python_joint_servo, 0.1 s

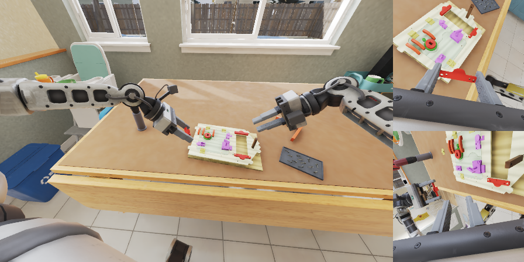R joints 75 31 -68 70 -57 79 21, 511 -54 180, -20 78 -59, 11 -58 -80, 29. L joints 101 71 -111 118 -70 39 -21, 432 174 142, 28 -63 -72, -85 -52 12, 64. Torso joints 338. Base. Head 20 42. Camera 119 28 458, 70 25 -67, 34 -94 0
right.servo_j([1.300, 0.548, -1.183, 1.214, -0.993, 1.384, 0.368])
right.gripper.move(0.029)
left.servo_j([1.758, 1.237, -1.929, 2.060, -1.229, 0.684, -0.363])
left.gripper.move(0.064)
torso.move(0.338)
base.move(0.000, 0.000, 0.000)
head.move(0.342, 0.732)

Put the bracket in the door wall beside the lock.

right.servo_j([1.217, 0.551, -1.063, 1.160, -0.909, 1.446, -0.038])
right.gripper.move(0.034)
left.servo_j([1.745, 1.160, -1.933, 2.064, -1.127, 0.498, -0.427])
left.gripper.move(0.054)
torso.move(0.336)
